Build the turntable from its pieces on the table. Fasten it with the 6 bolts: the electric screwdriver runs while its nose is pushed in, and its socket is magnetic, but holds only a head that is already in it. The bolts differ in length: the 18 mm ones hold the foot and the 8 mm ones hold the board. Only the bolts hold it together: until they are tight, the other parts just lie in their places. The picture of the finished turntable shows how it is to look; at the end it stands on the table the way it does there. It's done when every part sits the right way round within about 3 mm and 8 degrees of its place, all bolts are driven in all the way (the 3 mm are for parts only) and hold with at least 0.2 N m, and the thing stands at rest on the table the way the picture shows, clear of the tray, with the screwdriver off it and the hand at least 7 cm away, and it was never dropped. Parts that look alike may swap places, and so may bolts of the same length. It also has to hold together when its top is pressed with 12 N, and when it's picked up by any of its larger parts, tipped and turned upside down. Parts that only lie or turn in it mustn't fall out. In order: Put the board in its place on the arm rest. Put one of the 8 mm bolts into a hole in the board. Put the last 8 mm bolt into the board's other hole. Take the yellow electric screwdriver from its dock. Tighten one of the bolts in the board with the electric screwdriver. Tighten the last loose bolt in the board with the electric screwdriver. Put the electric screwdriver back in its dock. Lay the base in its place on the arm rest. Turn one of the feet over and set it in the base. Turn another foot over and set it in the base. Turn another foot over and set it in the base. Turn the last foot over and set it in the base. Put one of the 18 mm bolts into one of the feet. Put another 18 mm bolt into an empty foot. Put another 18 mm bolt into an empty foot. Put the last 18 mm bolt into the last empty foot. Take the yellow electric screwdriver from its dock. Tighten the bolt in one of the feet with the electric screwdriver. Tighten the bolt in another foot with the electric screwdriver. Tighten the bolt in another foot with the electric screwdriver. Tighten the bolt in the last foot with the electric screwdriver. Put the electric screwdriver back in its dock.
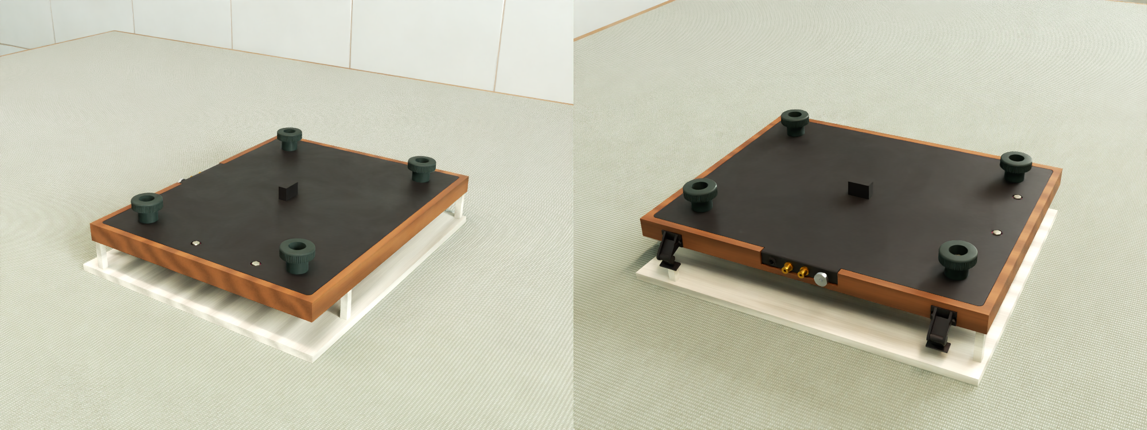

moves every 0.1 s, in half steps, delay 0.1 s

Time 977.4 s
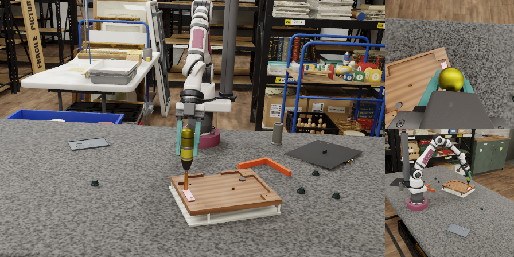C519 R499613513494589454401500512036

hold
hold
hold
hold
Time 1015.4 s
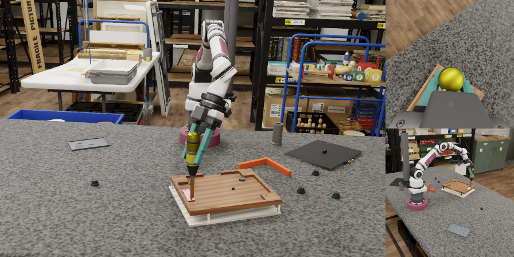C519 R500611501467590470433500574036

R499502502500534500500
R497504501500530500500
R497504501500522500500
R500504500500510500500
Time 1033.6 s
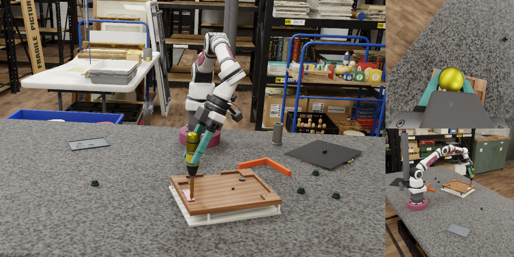C519 R499611502460590482459500591036

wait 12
R500500500
R500500500498490499500
R501498498498478499500
R501496498501468498500
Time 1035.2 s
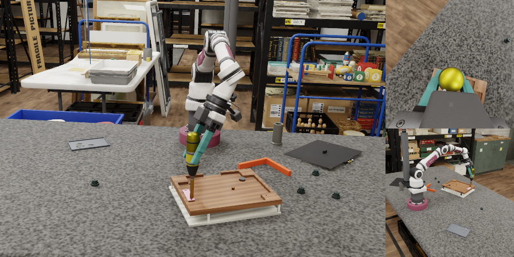C519 R499611502461589479454501589036

R503498499503464499500
R503498497501464498500
R501498496501464498500
R501498498500464500500
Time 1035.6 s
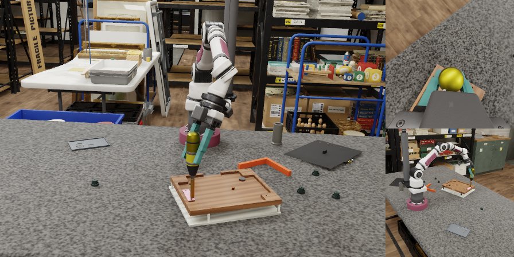C519 R500611500469590470432501573036

R503498499497464501500
R503498499499464502500
R503498499500464500500
R503496499500462500500
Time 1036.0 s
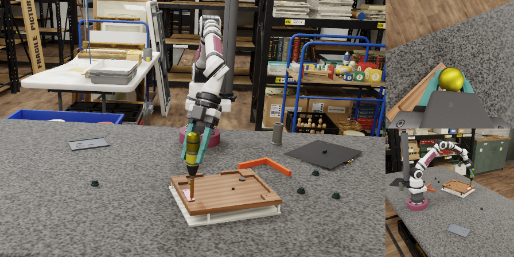C519 R501611499477590462414500552036

R503496499500464500500
R503498499500464500500
R504498500498462499500
R505496498498462499500
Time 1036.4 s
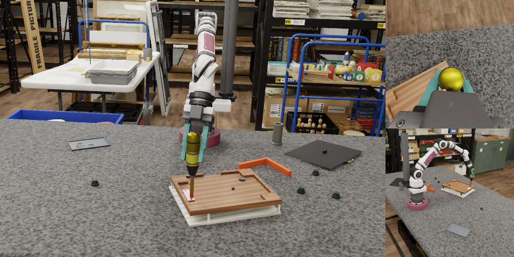C519 R502611499489590457403500526036

R504498500500464500500
R503500499500468500500
R503500499500474500500
R502498501500484500500
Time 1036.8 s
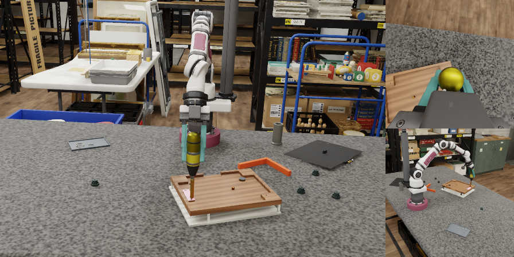C519 R504611498500589455400500501036

R502498501
hold
hold
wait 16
R498498499500510500500
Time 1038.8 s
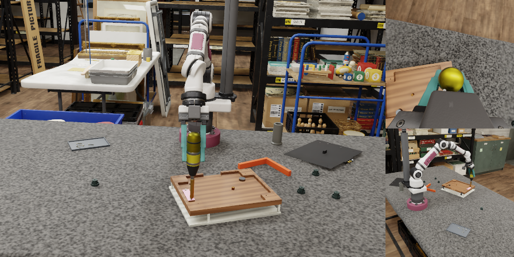C519 R504611498502589455400500496036

R497500501500524500500
R497500501502532501500
R497500503503534499500
R497500503503536499500
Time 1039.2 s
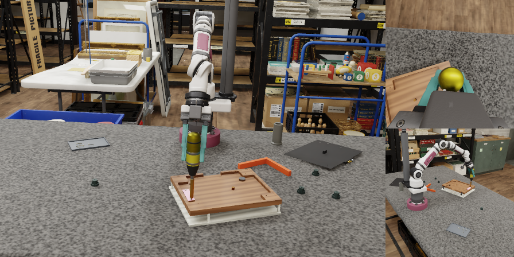C519 R503611498494590456401500514036

R495500502502538501500
R495500502500536500500
R497500503499536502500
R497500501499536502500
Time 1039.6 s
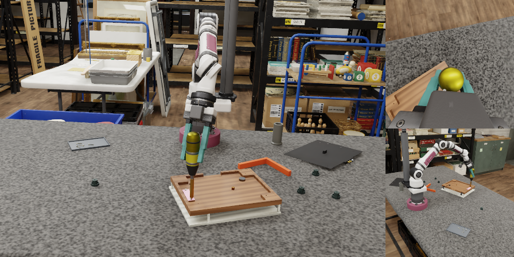C519 R501611499483590459409501540036

R497500501500538500500
R497500501501536498500
R497500501500536500500
R499500502500536500500
